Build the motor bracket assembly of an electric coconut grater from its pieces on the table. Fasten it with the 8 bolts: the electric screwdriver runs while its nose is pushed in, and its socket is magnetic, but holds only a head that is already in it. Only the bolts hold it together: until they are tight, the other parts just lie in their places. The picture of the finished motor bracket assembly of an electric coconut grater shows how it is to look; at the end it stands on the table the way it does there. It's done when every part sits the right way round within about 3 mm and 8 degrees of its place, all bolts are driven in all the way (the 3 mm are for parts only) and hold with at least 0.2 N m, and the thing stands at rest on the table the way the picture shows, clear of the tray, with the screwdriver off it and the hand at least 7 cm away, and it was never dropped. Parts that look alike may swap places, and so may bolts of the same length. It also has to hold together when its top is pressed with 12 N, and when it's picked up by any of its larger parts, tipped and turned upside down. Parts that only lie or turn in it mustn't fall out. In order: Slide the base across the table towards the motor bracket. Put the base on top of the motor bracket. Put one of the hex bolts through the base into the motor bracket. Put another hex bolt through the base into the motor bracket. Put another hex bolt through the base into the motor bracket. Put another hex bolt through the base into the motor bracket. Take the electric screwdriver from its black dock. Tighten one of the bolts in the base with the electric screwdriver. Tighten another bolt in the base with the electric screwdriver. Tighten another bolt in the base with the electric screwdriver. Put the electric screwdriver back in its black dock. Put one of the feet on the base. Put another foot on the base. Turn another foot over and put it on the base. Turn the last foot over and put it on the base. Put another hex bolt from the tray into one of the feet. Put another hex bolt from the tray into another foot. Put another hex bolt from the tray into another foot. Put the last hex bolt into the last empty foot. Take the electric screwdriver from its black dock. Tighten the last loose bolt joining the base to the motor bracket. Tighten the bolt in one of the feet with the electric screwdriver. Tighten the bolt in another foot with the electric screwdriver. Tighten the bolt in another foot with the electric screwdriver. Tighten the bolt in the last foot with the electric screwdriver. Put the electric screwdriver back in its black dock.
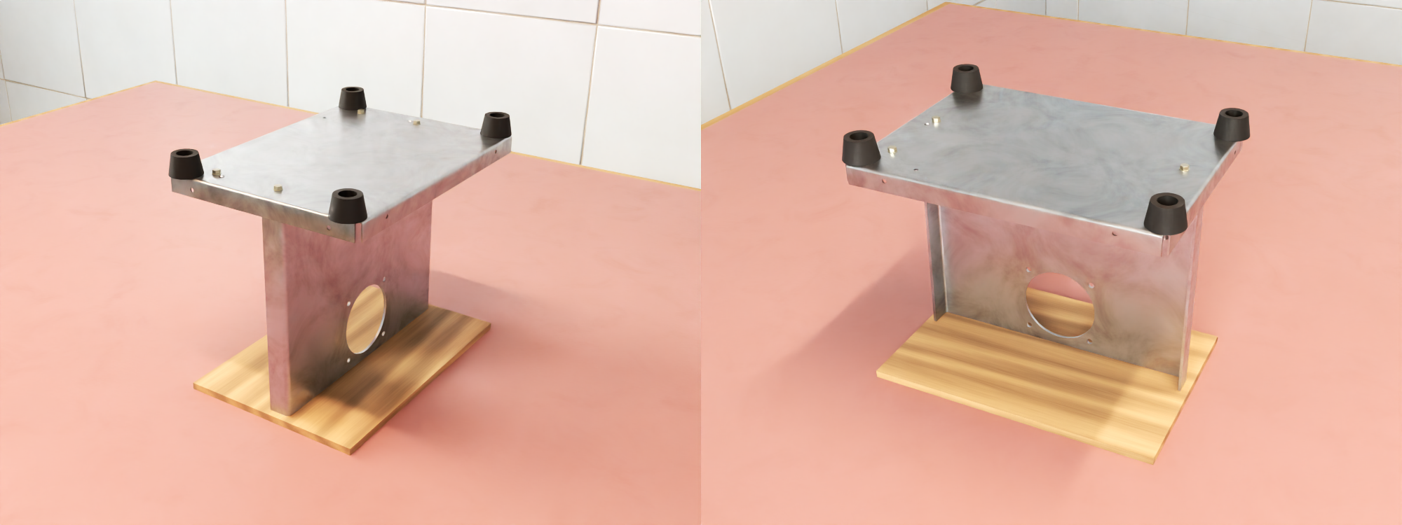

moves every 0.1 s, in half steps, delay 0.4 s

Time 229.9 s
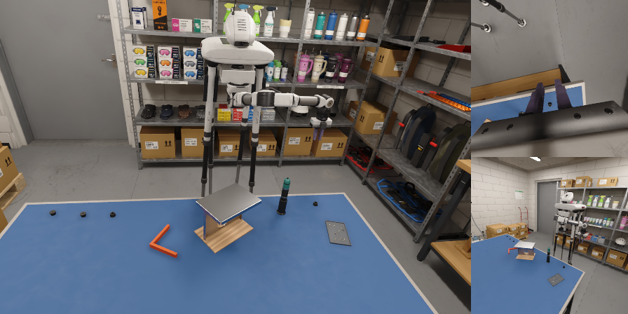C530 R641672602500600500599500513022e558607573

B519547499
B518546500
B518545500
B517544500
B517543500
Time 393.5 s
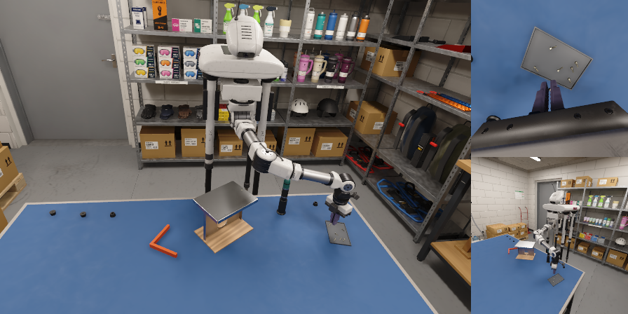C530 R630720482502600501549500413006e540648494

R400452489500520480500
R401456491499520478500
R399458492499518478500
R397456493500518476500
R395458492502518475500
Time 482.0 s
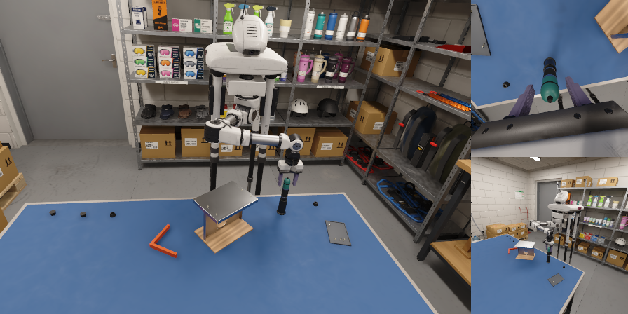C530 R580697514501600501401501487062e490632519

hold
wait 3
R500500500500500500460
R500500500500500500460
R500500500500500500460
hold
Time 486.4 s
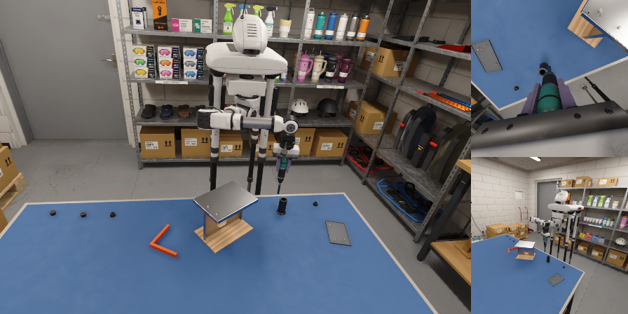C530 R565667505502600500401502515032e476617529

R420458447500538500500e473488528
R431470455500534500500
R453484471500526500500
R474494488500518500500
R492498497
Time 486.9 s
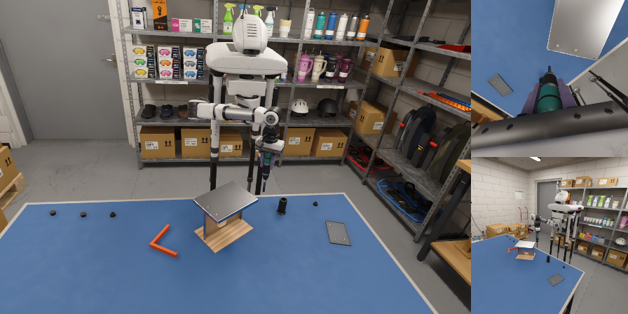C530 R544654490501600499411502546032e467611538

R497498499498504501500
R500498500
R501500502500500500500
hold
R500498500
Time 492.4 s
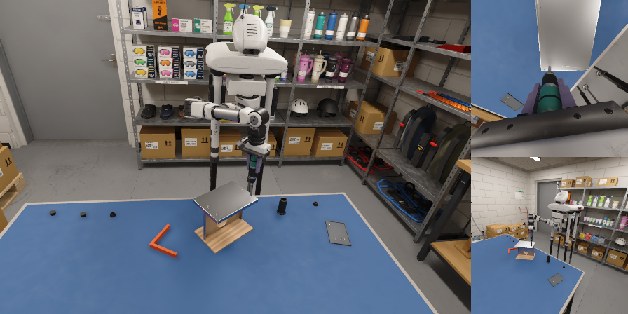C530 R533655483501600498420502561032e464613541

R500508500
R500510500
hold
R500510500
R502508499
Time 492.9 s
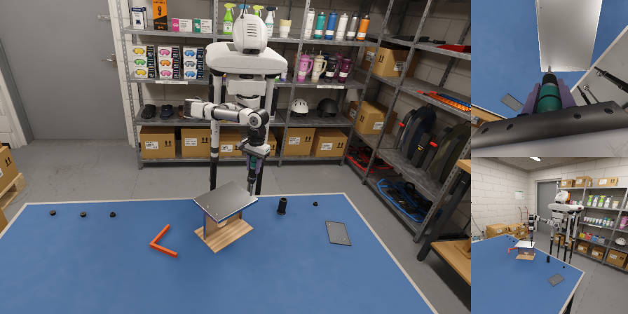C530 R533656483501600498420502561032e464613541

R502510499
hold
R500510500
R500510500
hold
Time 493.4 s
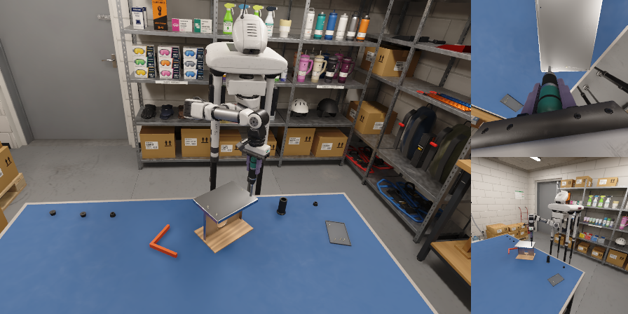C530 R533657483501600498420502560032e464613541

R500510500
R500512500
hold
hold
hold
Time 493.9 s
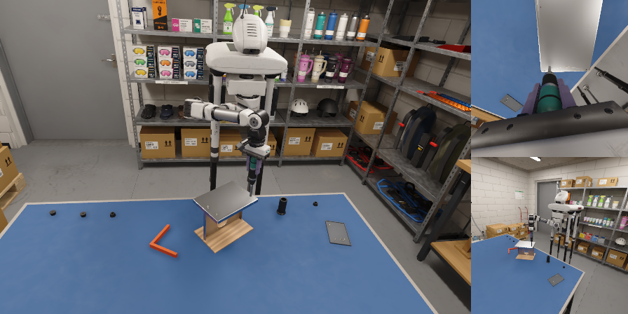C530 R533657483501600498420502560032e464614541

hold
hold
hold
Re506448517
hold
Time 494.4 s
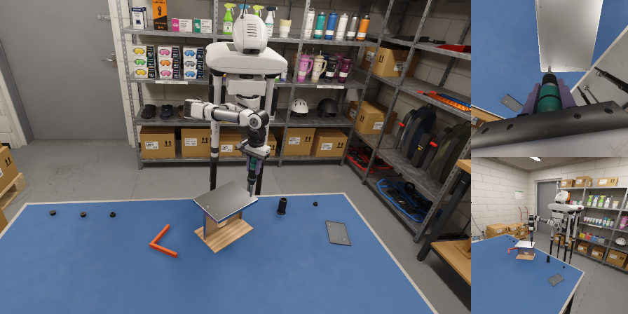C530 R533657483501600498420502560032e464614541

hold
hold
R499512498
hold
hold
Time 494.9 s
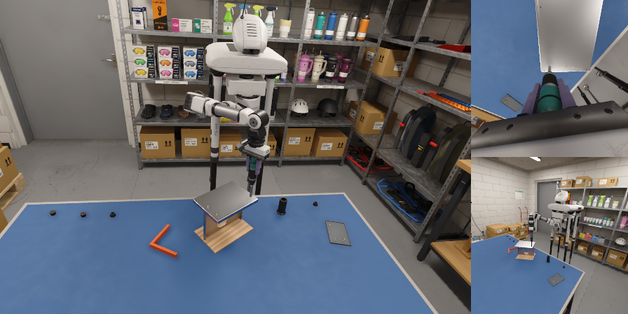C530 R533657483501600498420502560032e465607543

hold
R500512500
hold
hold
hold
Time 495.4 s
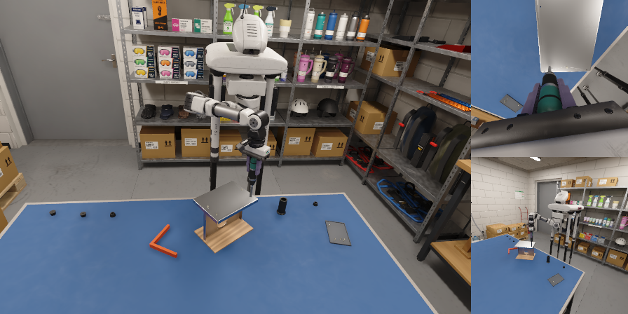C530 R533658483501600498420502560032e465607543

hold
R500512500
hold
hold
hold
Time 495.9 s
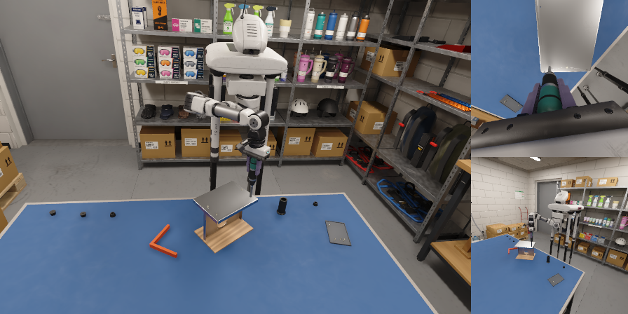C530 R533658483501600498420502560032e465607543

hold
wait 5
Re508468512
hold
hold
hold
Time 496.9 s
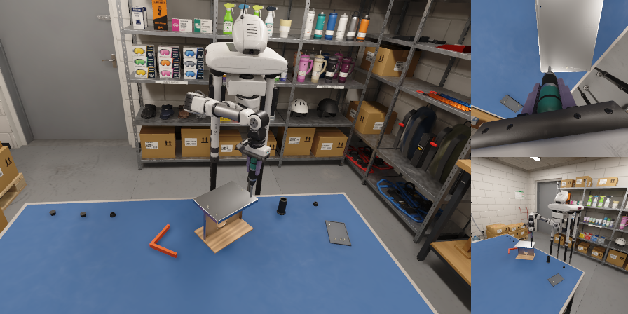C530 R533658483501600498420502560032e465607543

hold
hold
hold
hold
hold
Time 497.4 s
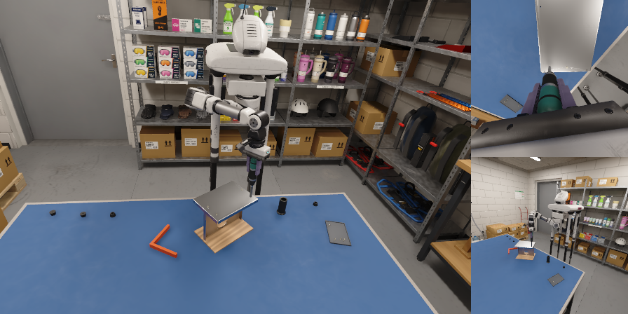C530 R533658483501600498420502560032e466602545

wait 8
R502500499e497514493
R499484498e496524491
R483474492
R462468485
R434470476
R414482467501500502500
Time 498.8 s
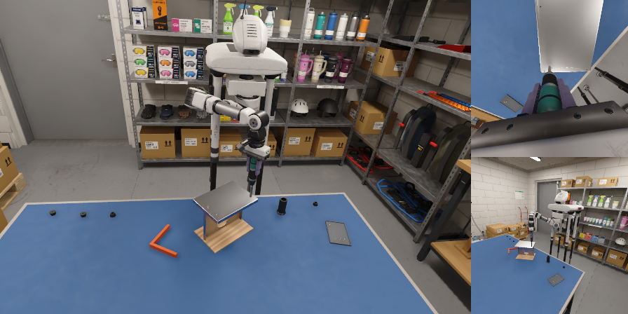C530 R533657483501600498420502560032e465604544

R402494460
R401496458
R401496458
R405496458501500502500
R413500459
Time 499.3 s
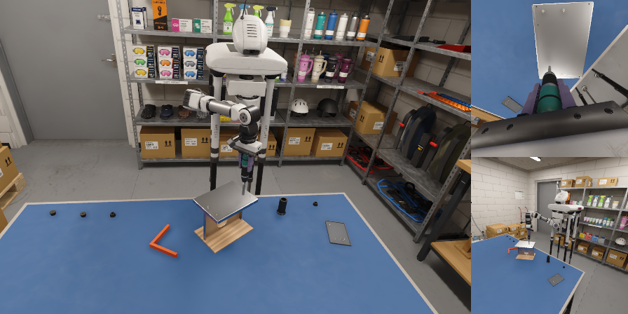C530 R519652478501600499420502560032e462606547

R424502460e502502495
R444504471500500500500
R467504482
R486504493
hold
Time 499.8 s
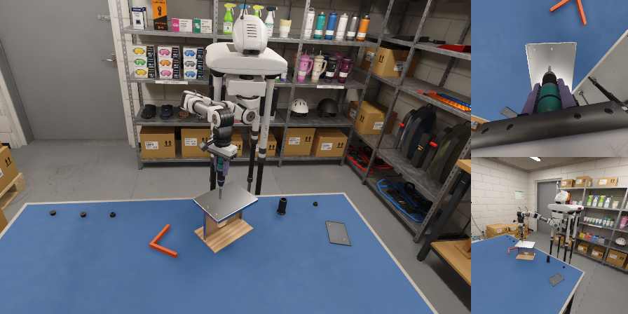C530 R496651467501600500420501561032e460608548

hold
R500498500
hold
hold
hold
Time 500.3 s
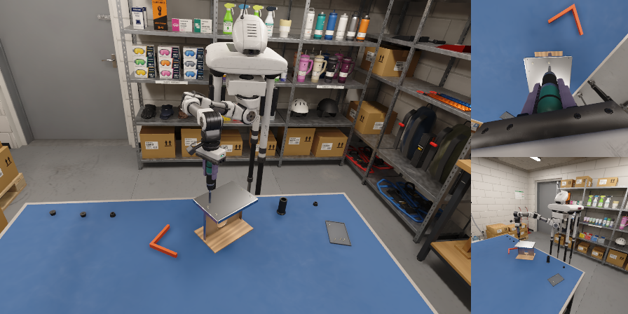C530 R489653464501600500420501561032e460608548

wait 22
R499498498
R495500494
R490504489
R490508489
R494508492
R496504497
hold
hold
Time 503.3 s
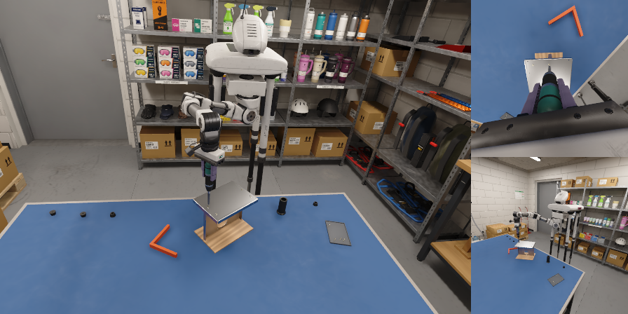C530 R488654462501600500420500560032e460609547

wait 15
R500502500
R502506499
R500510500
R500512500
R500514500
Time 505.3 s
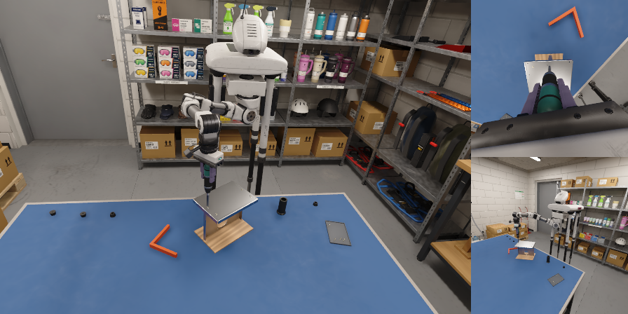C530 R487655462501600500420501561032e460610546

hold
R500510500
hold
R499510498
R499510498
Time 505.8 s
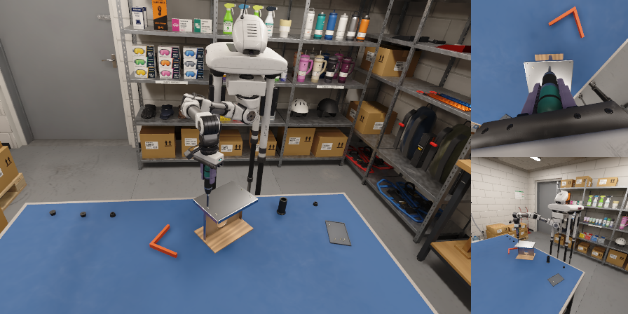C530 R488656462500600500420501560032e460610546

R499512498
R500512500
hold
R500512500
hold
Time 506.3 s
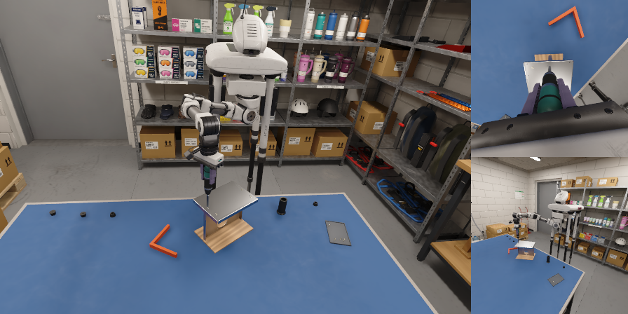C530 R488656462500600500420500560032e460611546

hold
R499512498
hold
hold
R500514500
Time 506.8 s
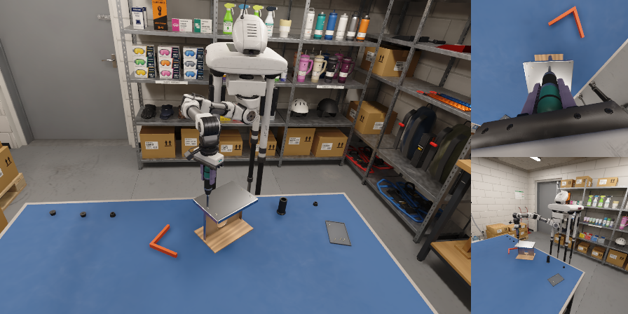C530 R488657462500600500420500560032e460611546

hold
hold
hold
hold
hold
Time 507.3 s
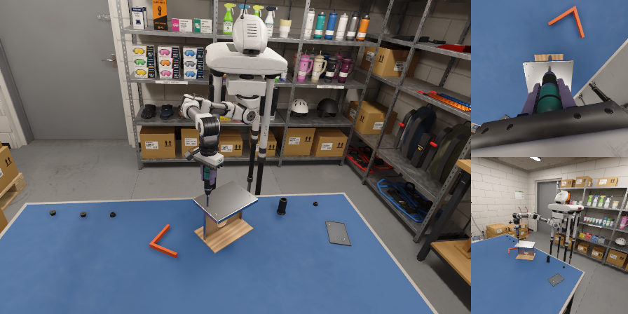C530 R488657462500600499420500560032e460611547

Re505486502
hold
hold
R501512497
hold
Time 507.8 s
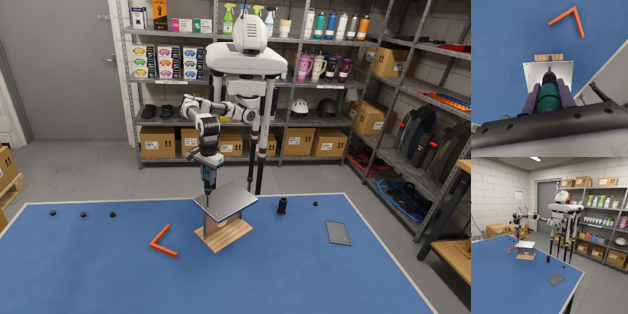C530 R488657462500600500420501560032e460610547

R500514500
hold
hold
hold
hold
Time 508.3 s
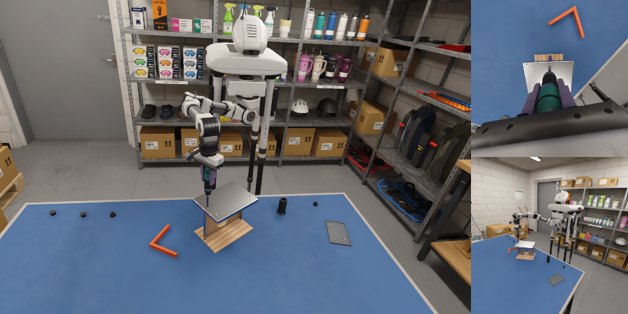C530 R488657462500600500420500561032e461609547

hold
hold
R501514497
hold
hold
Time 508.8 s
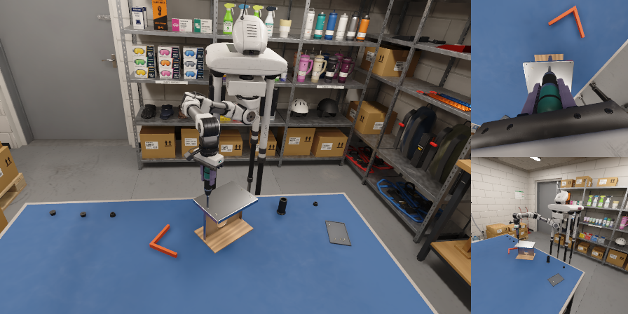C530 R488658462500600499420501561032e461609547

hold
hold
hold
hold
hold
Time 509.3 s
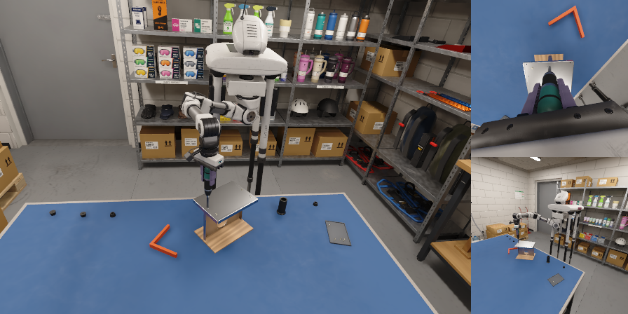C530 R488658462500600500420500560032e461609547

hold
hold
Re499492503
hold
hold
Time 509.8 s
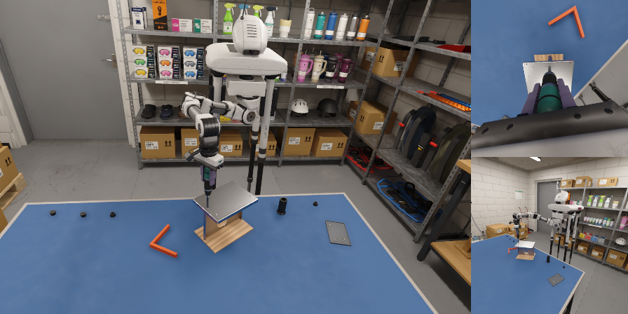C530 R488658462500600500420500560032e461609547

hold
hold
hold
hold
hold
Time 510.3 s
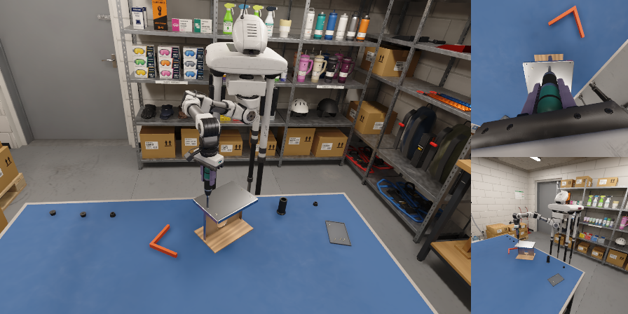C530 R488658462500600500420500561032e461607547

hold
hold
hold
hold
hold
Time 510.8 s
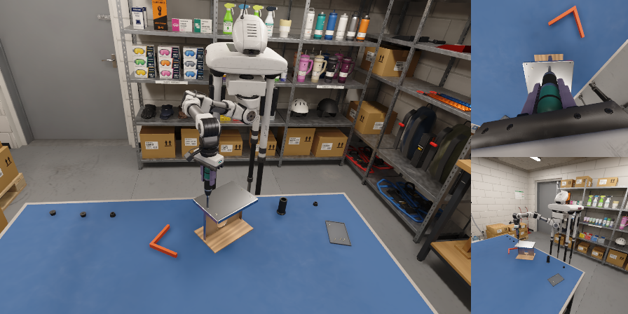C530 R488658462500600500420500561032e461607547

hold
hold
hold
hold
R500502500
